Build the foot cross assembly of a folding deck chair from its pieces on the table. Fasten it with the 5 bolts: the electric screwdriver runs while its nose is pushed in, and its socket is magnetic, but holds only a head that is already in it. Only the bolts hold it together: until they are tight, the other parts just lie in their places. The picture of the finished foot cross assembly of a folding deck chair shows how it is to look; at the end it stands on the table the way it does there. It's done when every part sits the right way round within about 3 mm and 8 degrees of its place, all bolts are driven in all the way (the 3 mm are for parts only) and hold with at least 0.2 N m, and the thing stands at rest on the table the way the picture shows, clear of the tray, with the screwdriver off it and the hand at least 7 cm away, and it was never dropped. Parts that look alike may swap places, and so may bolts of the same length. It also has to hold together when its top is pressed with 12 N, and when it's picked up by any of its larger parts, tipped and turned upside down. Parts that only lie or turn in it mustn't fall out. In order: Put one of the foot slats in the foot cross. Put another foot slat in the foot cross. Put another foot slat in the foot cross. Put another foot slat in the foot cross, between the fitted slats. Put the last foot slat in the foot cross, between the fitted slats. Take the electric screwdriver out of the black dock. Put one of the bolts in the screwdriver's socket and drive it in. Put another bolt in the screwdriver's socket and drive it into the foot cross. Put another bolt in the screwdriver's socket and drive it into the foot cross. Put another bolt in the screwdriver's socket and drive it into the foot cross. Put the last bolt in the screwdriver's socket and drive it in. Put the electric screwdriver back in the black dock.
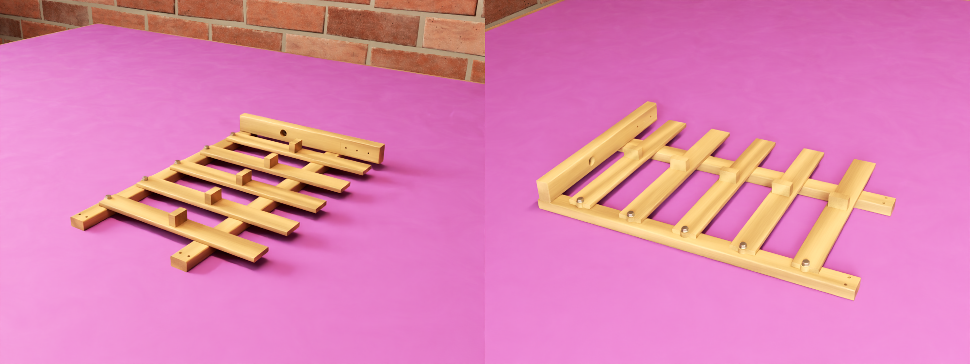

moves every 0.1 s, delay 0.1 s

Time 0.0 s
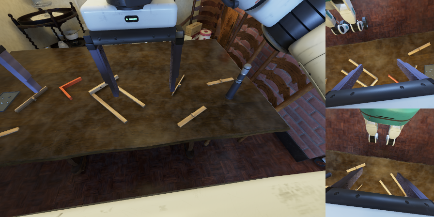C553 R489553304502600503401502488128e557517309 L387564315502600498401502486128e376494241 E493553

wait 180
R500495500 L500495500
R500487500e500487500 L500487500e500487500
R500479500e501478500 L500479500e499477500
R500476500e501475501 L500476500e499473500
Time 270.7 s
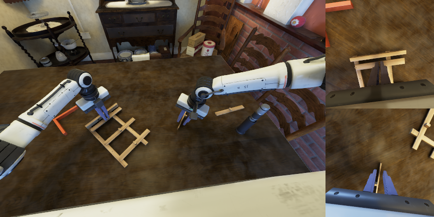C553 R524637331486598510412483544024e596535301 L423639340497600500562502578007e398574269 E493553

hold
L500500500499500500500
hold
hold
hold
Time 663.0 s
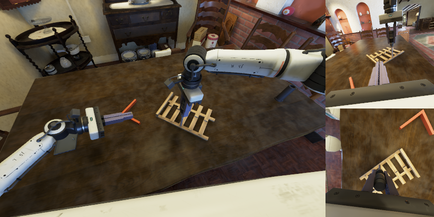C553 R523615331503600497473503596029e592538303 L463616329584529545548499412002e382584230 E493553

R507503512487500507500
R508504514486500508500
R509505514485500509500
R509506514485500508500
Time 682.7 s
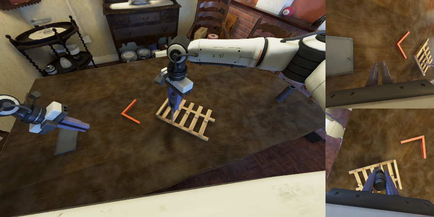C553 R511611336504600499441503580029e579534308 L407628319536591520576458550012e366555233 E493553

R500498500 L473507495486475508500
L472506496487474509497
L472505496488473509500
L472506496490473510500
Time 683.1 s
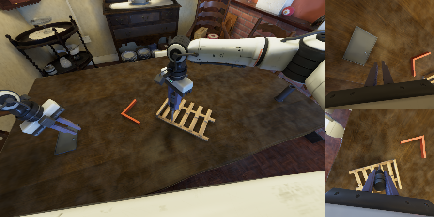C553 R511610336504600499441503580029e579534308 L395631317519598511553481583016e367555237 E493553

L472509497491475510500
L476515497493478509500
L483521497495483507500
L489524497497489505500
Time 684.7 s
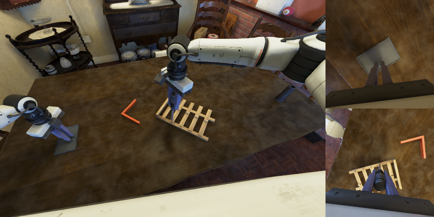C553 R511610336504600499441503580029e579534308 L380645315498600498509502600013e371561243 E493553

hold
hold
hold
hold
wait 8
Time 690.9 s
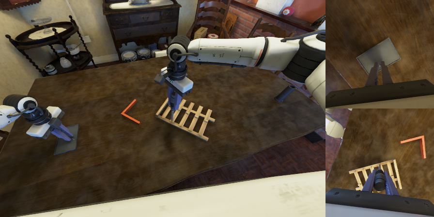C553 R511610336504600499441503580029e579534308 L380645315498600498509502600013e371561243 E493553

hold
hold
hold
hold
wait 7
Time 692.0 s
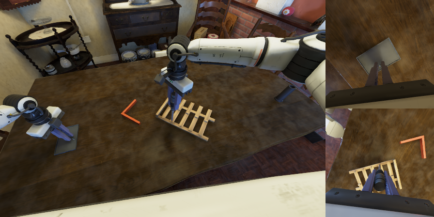C553 R511610336504600499441503580029e579534308 L380645315498600498509502600013e371561243 E493553

hold
hold
hold
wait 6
R500501500 L500503500
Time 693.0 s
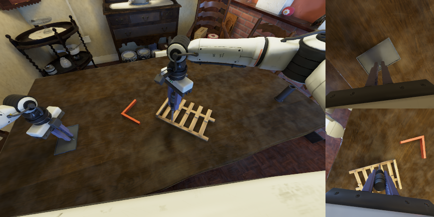C553 R511610336504600499441503580029e579534308 L380645315498600498509502600013e371561243 E493553

R499503500 L500506500
R499504500 L500507500
R500503500 L499507500
R500503500 L500506500
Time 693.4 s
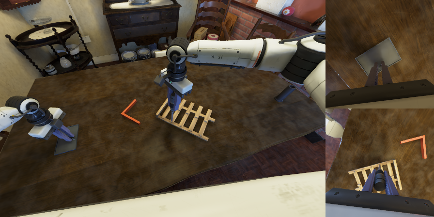C553 R511612336504600499441503580029e579535308 L380648315498600498509502600013e372561243 E493553

R500504500 L500504500
L500503500
hold
hold
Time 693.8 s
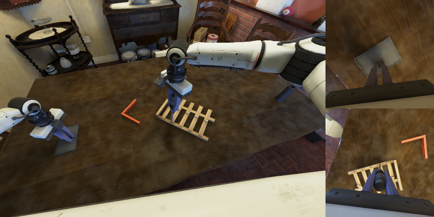C553 R511613336504600499441503580029e579535308 L380649315498600498509502600013e372562244 E493553

L500502500500500500487
hold
hold
hold
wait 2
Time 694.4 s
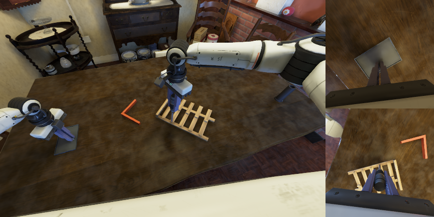C553 R511613336504600499441503580029e579535308 L380649315498600498509502600006e372562244 E493553

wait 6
L498500499
L495495497
L490492496
L485494495
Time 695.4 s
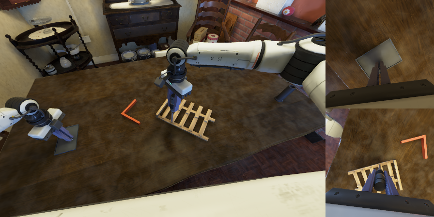C553 R511613336504600499441503580029e579535308 L379648314498600498509502600006e371561243 E493553

L485501495
L490507497
L496507499500500500514
L500504500500500500507
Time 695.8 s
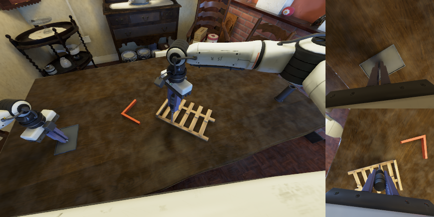C553 R511613336504600499441503580029e579535308 L373649313498600498509502600006e370560241 E493553

hold
L500501500
hold
hold
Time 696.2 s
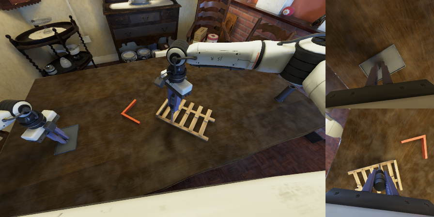C553 R511613336504600499441503580029e579535308 L373649313498600498509502600013e371561241 E493553

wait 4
L500500500
L499498500
L499494500
L500489500
L501486500
L501485500
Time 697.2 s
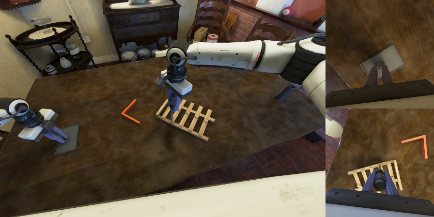C553 R511613336504600499441503580029e579535308 L373646313498600498509502600013e370560240 E493553

L499487500
L499493499
L500498500
hold
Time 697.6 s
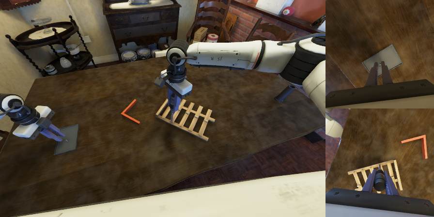C553 R511613336504600499441503580029e579535308 L373641312498600498509502600013e369558240 E493553

hold
hold
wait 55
R500500500 L501501499500502500500
R500503500 L504503498500507500500
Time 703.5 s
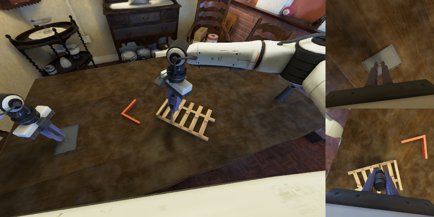C553 R511613336504600499441503580029e579535308 L373641313498600498509502600013e369558240 E493553

R500505500 L507505497500511500503
R500505500 L510506497500515500500
R500506500 L511507496500517500497
R501506500 L510506497500515500500
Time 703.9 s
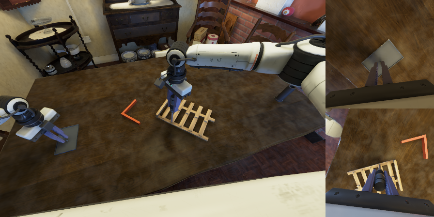C553 R511615337504600499441503580029e578536308 L377644311498600499528502596016e369558240 E493553

R501506500 L506504498500510500500
L503502499
L501501500
hold
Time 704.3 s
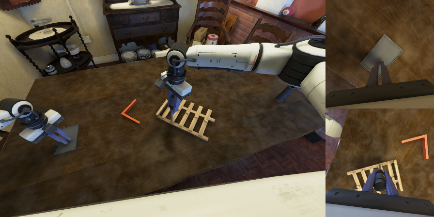C552 R511615337504600499441503580029e578537308 L379645311497600499540502592010e369559239 E493553

R501505500
hold
hold
hold
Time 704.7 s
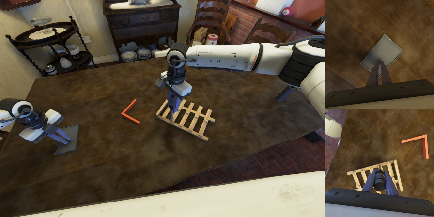C553 R511615337504600499441503580029e578537308 L379645311497600499539502592010e369559239 E493553

R501505500
hold
hold
R501505500
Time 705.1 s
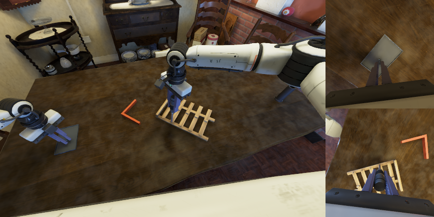C553 R511615337503600499441503580029e578537308 L379645311497600499539502592010e369559239 E493553

hold
R501505500
hold
R501505500
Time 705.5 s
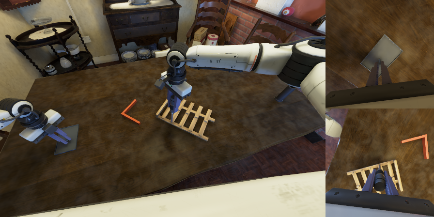C553 R511616337503600499441503580029e578537308 L379645311497600499539502592010e369559239 E493553

hold
R501505500
hold
R501506500
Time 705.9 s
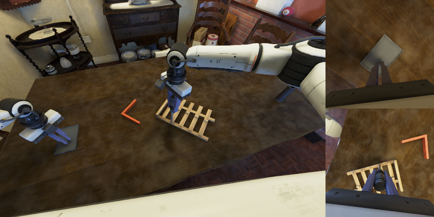C553 R511616337503600499441503580029e578537308 L379645311497600499539502592010e369559239 E493553

hold
hold
R501505499
hold
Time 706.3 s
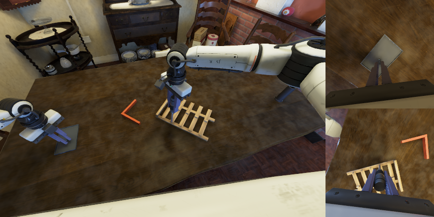C553 R511616337503600499441503580029e578537308 L379645311497600499539502592010e369559239 E493553

R501505500
hold
hold
hold
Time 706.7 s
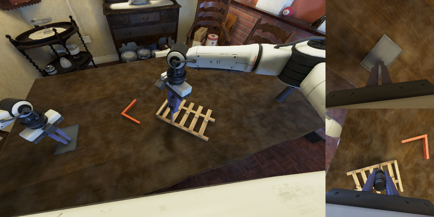C553 R511616337503600499441503580029e578537308 L379645311497600499539502592010e369559239 E493553

hold
hold
hold
hold
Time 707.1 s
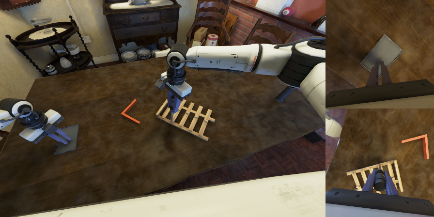C553 R511616337503600499441503580029e578537308 L379645311497600499539502592010e369559239 E493553

hold
hold
hold
hold
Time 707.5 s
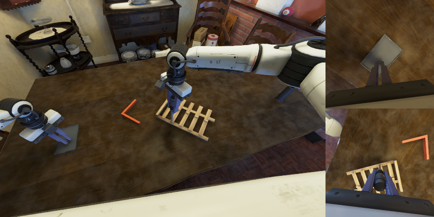C553 R511616337503600499440503580029e578537308 L379645311497600499539502592010e369559239 E493553

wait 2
R501504500
R500501500
R500499500
R500500500
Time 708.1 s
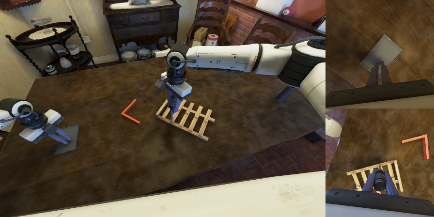C553 R511616337503600499441503580029e578537308 L379645311497600499539502592010e369559239 E493553

L500500500500501500500
hold
hold
hold
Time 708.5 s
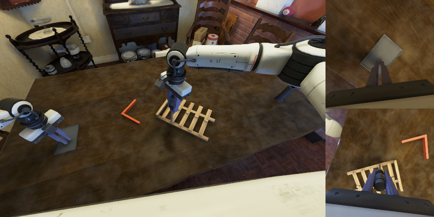C553 R511615337504600499441503580029e578537308 L379645310497600499540502592010e369559239 E493553

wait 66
R501501500 L500501501
R503501500500500503500 L500504501
R506502502498500506500 L500507501500501500500
R511503504496500510500 L500508500
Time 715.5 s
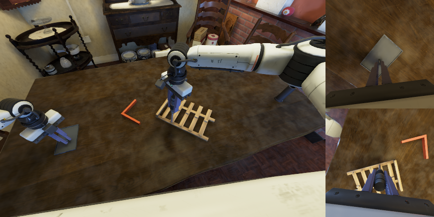C553 R512615337502600499440502580029e580537307 L379646311498600499540502592010e369559239 E493553

R515503505494500514500 L500507500500501500500
R517504506494500516500 L500506500
R516506505494500516500 L500504500
R515507505494500516500 L500502500
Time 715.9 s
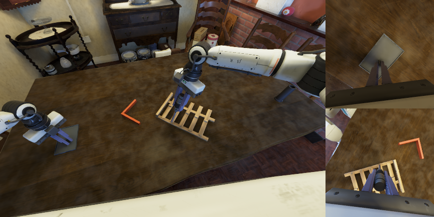C553 R518616339481598491441496580029e592541302 L379649311498600499542502591010e370560240 E493553

R514505505494500514500 L500502500500500500490
R511497504496500508500
R508487503
R503479503501500499500
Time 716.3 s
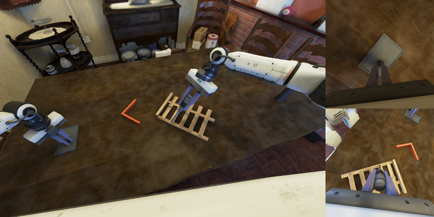C553 R524617341462591484442490581029e600546297 L379649311497600499542502591002e370560240 E493553

R497477501501500497500
R485477498501500496500
R472477494502500495500
R465476492503500493500
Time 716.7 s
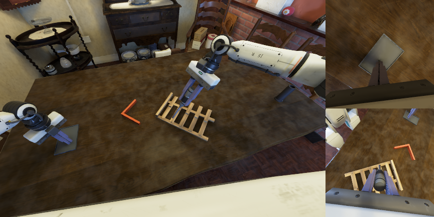C553 R522607341465593485442491581029e599542298 L379649311497600499542502591002e370560240 E493553

R461474491503500493500
R461474490503500493500e467478515
R461474490502500493500
R460474490503500493500
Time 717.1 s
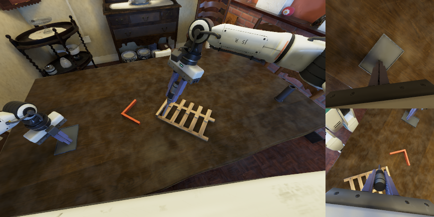C553 R506597337476597489441494580029e587534305 L379649311497600499542502591002e370561240 E493553

R459475490503500493500
R459474490503500493500
R459474490503500493500
R460474490503500493500
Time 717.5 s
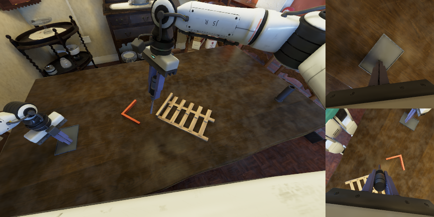C553 R488586333488599493440498580029e567525309 L379649311497600499542502591002e370561240 E493553

R462475491503500493500
R466477492503500494500
R471480492503500495500
R479486495502500497500
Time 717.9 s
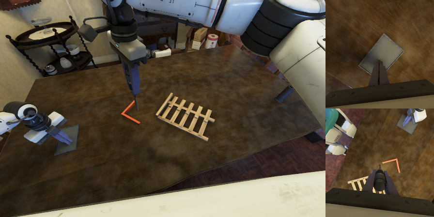C553 R471575329499600497441501580029e544517307 L379649311498600499542502591002e370561240 E493553

R485491498501500498500
R493495499
hold
R500499501501500500500
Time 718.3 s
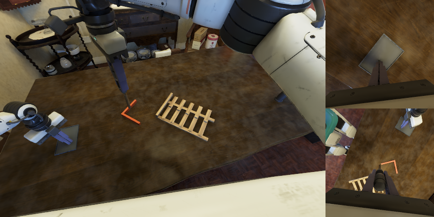C553 R464571327503600499441502580029e534514304 L379649311498600499542502591002e370561240 E493553

hold
hold
R500498500 L500500500
hold
